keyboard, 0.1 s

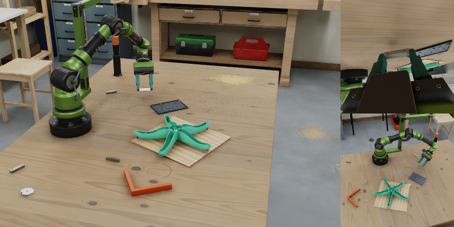R -125 759 1853, 7 77 -63, 100 -1 10, 51. Camera 809, 0 44 90, 100 1 0

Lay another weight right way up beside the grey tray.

> d5 r1 s6 k3 q3 l1 x6
